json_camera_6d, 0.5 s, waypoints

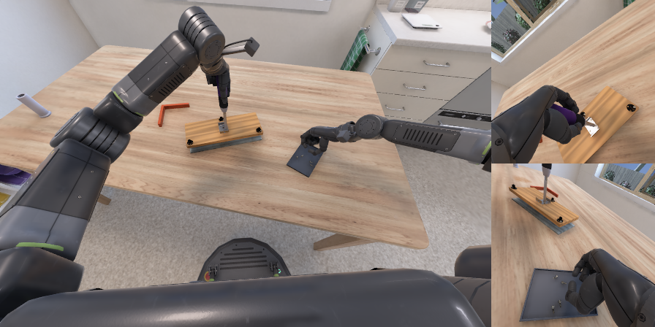R 239 -52 649, -28 63 72, -54 -73 43, 2, tips 17 35 106, 18 59 107, 6 43 74, -10 40 66, -22 39 60. L -69 -226 552, 2 59 81, 0 81 -59, 21, tips 15 -28 123, 23 -61 124, 6 -67 124, -11 -44 57, -22 -42 51. Base. Head -3 53. Camera 556, 0 -53 -85
{"right": {"position": [0.239, -0.052, 0.649], "rotation": [-0.798, 0.269, -0.539, -0.535, -0.728, 0.429], "gripper": 0.002, "thumb": [0.017, 0.035, 0.106], "index": [0.018, 0.059, 0.107], "middle": [0.006, 0.043, 0.074], "ring": [-0.010, 0.040, 0.066], "little": [-0.022, 0.039, 0.060]}, "left": {"position": [-0.069, -0.226, 0.552], "rotation": [1.000, -0.016, -0.014, 0.005, 0.809, -0.587], "gripper": 0.021, "thumb": [0.015, -0.028, 0.123], "index": [0.023, -0.061, 0.124], "middle": [0.006, -0.067, 0.124], "ring": [-0.011, -0.044, 0.057], "little": [-0.022, -0.042, 0.051]}, "base": [0.000, 0.000, 0.000], "head": [-0.059, 0.922]}

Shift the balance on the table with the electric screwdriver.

{"right": {"position": [0.239, -0.052, 0.649], "rotation": [-0.798, 0.269, -0.540, -0.535, -0.728, 0.428], "gripper": 0.001, "thumb": [0.018, 0.035, 0.106], "index": [0.018, 0.059, 0.107], "middle": [0.006, 0.043, 0.074], "ring": [-0.010, 0.040, 0.066], "little": [-0.021, 0.039, 0.060]}, "left": {"position": [-0.070, -0.227, 0.554], "rotation": [0.942, -0.293, 0.161, 0.332, 0.762, -0.556], "gripper": 0.006, "thumb": [0.012, -0.048, 0.116], "index": [0.023, -0.059, 0.123], "middle": [0.006, -0.054, 0.118], "ring": [-0.010, -0.044, 0.056], "little": [-0.021, -0.042, 0.051]}, "base": [0.000, 0.000, 0.000], "head": [-0.059, 0.922]}
